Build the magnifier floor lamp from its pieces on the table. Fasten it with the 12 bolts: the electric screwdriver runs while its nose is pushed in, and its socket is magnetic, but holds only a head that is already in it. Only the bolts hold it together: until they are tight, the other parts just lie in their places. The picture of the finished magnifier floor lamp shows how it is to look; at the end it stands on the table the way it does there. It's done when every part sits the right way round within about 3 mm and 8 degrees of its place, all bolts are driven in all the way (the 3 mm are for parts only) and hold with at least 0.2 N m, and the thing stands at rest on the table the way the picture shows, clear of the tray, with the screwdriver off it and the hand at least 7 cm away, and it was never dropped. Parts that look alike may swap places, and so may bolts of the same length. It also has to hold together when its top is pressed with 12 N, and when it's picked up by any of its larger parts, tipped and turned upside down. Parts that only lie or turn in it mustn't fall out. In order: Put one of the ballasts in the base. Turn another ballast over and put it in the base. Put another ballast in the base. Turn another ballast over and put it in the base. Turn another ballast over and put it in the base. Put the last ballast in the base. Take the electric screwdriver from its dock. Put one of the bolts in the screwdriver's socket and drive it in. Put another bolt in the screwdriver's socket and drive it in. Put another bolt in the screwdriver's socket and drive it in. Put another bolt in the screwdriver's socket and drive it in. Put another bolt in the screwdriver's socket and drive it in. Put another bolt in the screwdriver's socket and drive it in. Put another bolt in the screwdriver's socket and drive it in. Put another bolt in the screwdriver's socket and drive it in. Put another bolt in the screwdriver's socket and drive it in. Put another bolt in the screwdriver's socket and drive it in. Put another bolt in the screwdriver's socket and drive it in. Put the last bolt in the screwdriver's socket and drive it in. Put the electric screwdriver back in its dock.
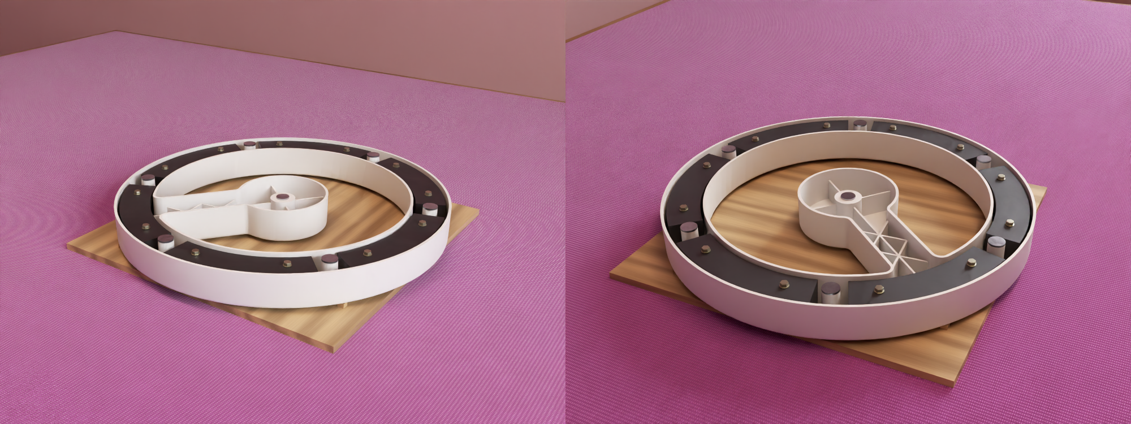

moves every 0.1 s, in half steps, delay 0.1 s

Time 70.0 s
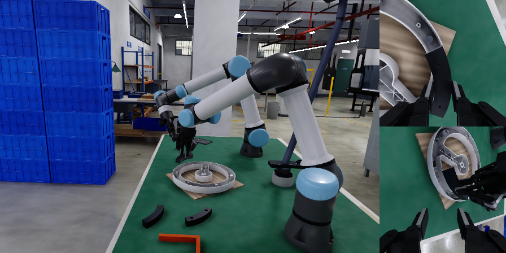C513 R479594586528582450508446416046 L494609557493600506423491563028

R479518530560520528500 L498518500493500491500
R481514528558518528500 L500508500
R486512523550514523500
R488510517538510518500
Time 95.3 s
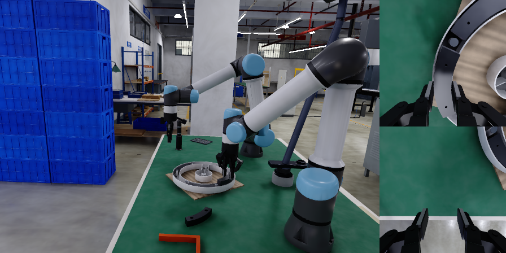C513 R473598594500600500498500400046 L546616514500600500423500564028

L500508500
L500508500
L500508500
L500506500
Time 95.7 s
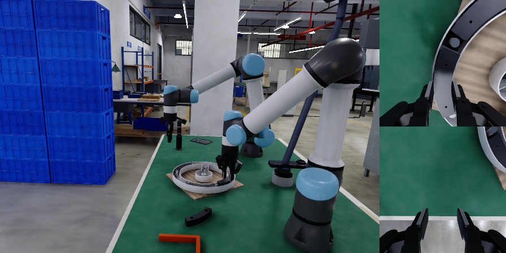C513 R473598594500600500498500400046 L546619514500600500423500564028

L500504500
hold
L500502500500500500514
L500500500500500500506
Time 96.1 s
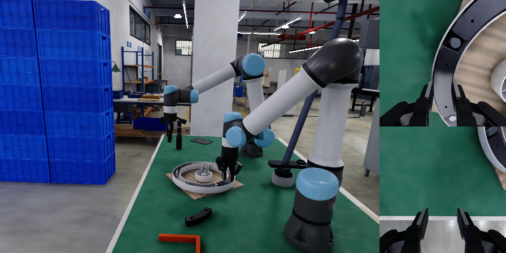C513 R473598594500600500498500400046 L546620514499600500423500564028

hold
hold
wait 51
R500500498 L500498500
R505498488496502500500 L500492500500498500500
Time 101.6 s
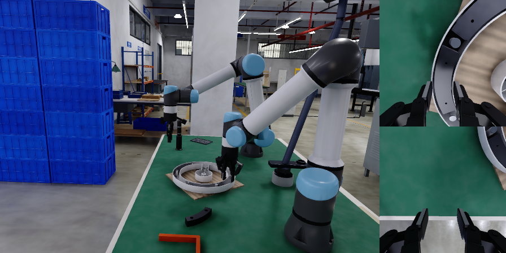C513 R473598594500600500498500400046 L546619514499600500423500564034

R511496473492506499500 L496482496500494500500
R519492450484512500500 L490474481500484500500
R529490428478516502500 L481470464500476500500
R536486413472520501500 L470476441500468500500
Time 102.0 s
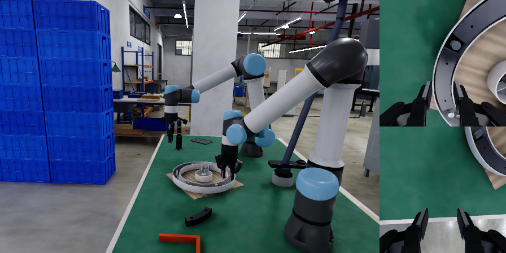C513 R476597586500600492492492401046 L545615511499600500418500557034

R539482403468522501500 L461484424500462500500
R542484400466522501500 L458486412498460500500
R544484396466522501500 L457486403498460500500
R540484395466524501500 L457488399498460500500
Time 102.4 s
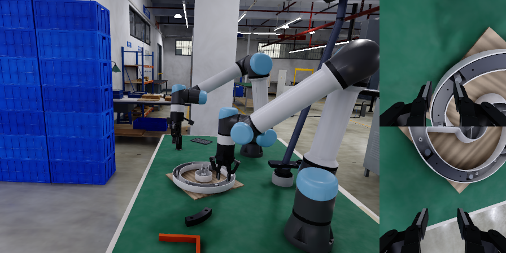C513 R485594565495595470476470408046 L536611494499600501405499532034

R536482393464524501500 L457488399498460500500
R536484397464524501500 L466490398498460500500
R535484403464522501500 L474494399498460500500
R535482403464522501500 L476496395498460500500
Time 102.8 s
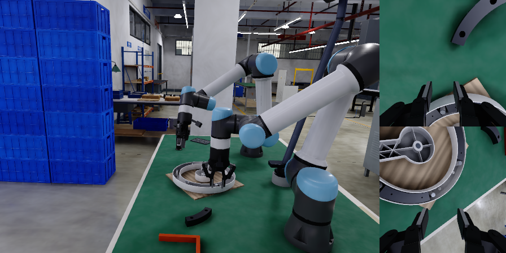C513 R493590543488585449461449423046 L528609472500600501400500503034

R536482399464522501500 L478496391496460502514
R536486395464524501500 L482496392496460502500
R536488395466524501500 L486496394498460500500
R536484393466524503500 L494496395498460500500
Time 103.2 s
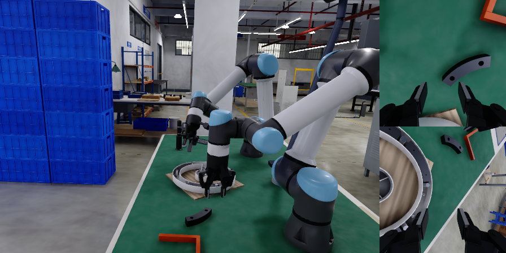C513 R500587521477571433450433446046 L524608449499600501404499473048

R537480391464524503500 L502498392498460500500
R540480393464522503500 L507498390498464500500
R542482398464522503500 L511498391498468500500
R540482395466522503500 L517500389498474500500
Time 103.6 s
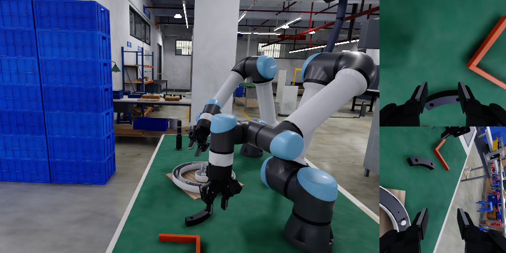C513 R508582498464553423443422473046 L524607426499600501415499447048

R538482395468522501500 L523504390498484500500
R538480397474518501500 L532504395496492500500
R537480405482512502500 L540502399
R532482419490506503500 L542502402498500498500
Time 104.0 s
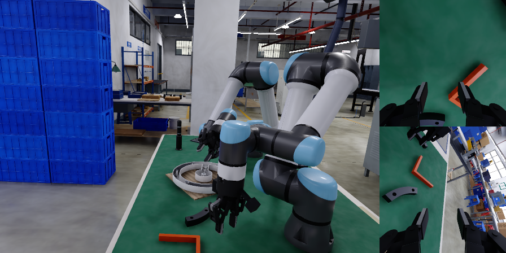C513 R516578476453537420441419496046 L530608403498600500421499438048

R526486438494502501500 L544506402
R515492465 L545508404
R506496484 L551508406
L559508411
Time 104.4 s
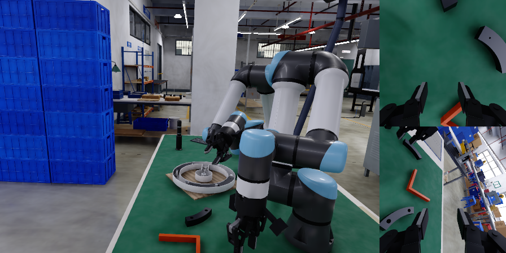C513 R521576465452534420442419500046 L540609382499600500421499438048

L565508414
L569508412
L569508414
L563514426
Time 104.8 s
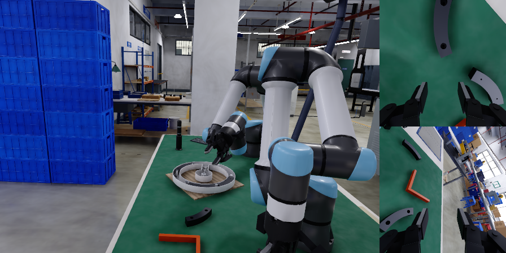C513 R521576465452534419442419500046 L554611363499600500421499438048

L552520439
L534526457
L521526474
L509520487
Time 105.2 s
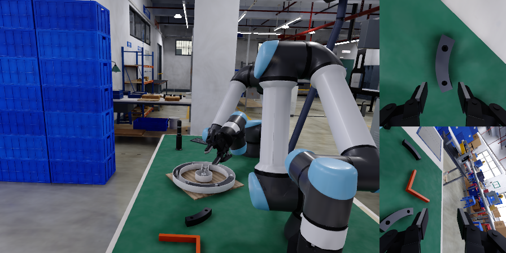C513 R521576465452534419442419500046 L564615352499600500421499438048

L503512494
hold
L500502500
hold
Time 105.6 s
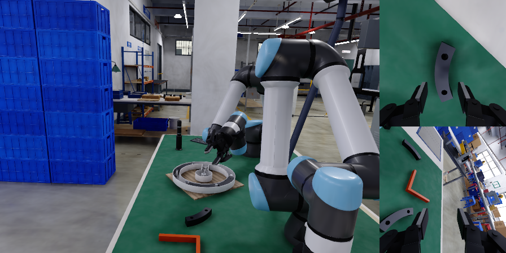C513 R521576465452534419442419500046 L564617350500600499421499439048

hold
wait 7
L500502500
L500506500
L502508500502502502500
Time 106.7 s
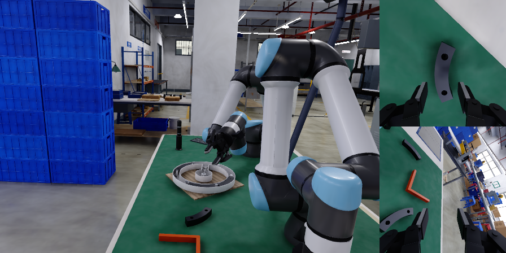C513 R521576465452534419442419501046 L564618350500600499421499439048

L502510498
L502510498502500500500
L502512498
L502512498
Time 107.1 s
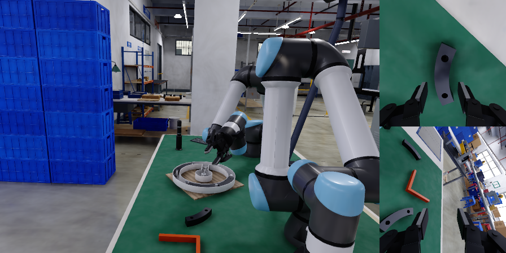C513 R521576465452534419442419501046 L565620350499600501421500439048

L502512498
L502510498
L502510498
L502510498
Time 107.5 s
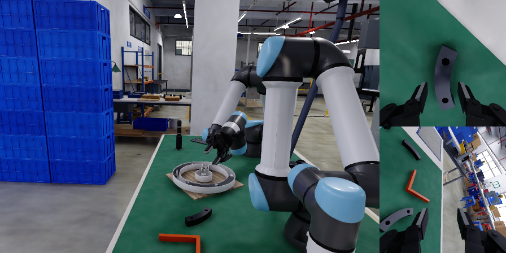C513 R521576465452534419442419500046 L565622350499600501421500439048

L502512500
L502512500
L500512500
L500510500
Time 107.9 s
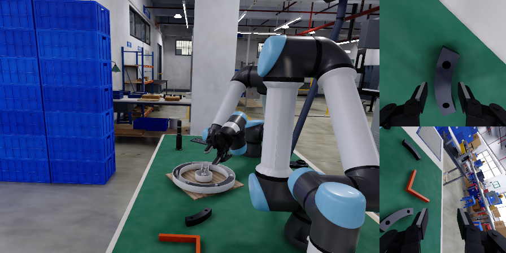C513 R521576465452534419442419500046 L566625350499600501421500439048

L500510500
hold
L500502500500500500460
L500500500500500500460
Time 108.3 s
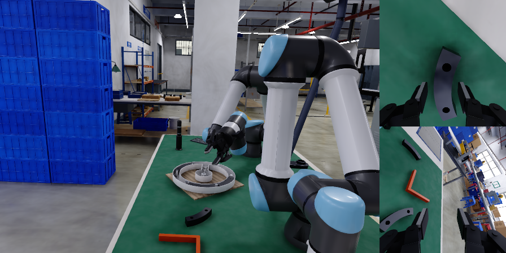C513 R521576465452534419442419501046 L566627350499600501421500439047

L500500500500500500462
hold
hold
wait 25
L500494500
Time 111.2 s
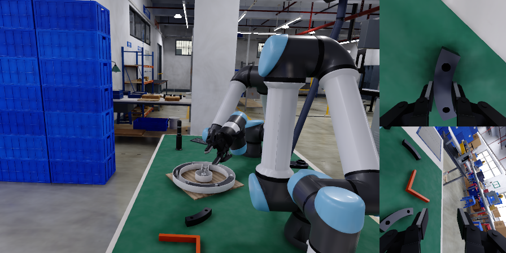C513 R521576465452534419442419501046 L566626350499600501421500439027

L498482500
L498462498502500496500
L500442502507496491500
L492436515512494481500
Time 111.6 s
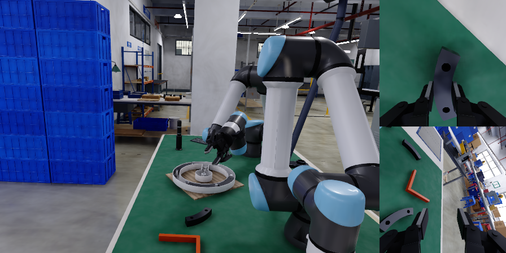C513 R521576465452534419442419501046 L566620350502600503422504438027

L483436534517490471500
L470446557524488464500
L458456576526486460500
L451468590528486460500
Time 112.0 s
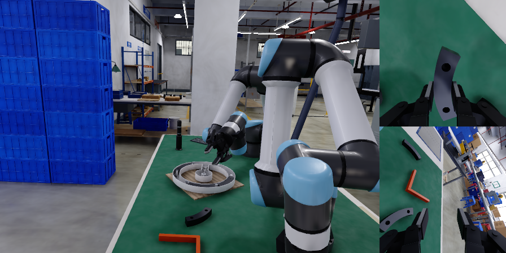C513 R521576465452534419442419501046 L560609361525595518432531434027

L451472594528486460500
L449476596530486459500
L449478594530486461500
L453478596530484461500
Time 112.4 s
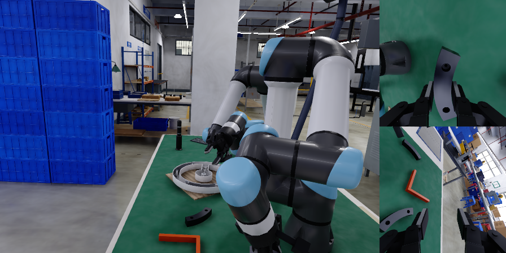C513 R521576465452534419442419501046 L549604381548579539452561437027

L455476596528484460500
L451472596528484459500
L447468593530484459500
L447468595530484459500
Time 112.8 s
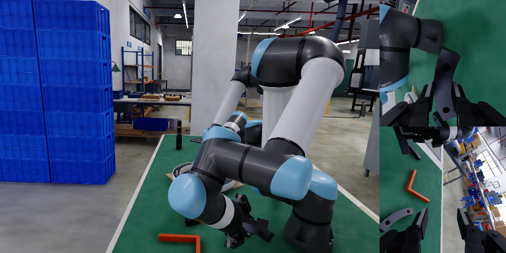C513 R521576465452534419442419500046 L538598402562553558479582447027

L451472594530484459500
L451472594530484457500
L449470596528484457500
L447468595528484459500
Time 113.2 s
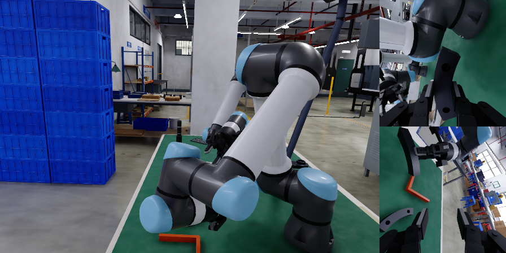C513 R521576465452534419442419500046 L527592422567521572511592463027

L447468591528484459500
L447468589528482459500
L451466590528482459500
L464468583526484462500
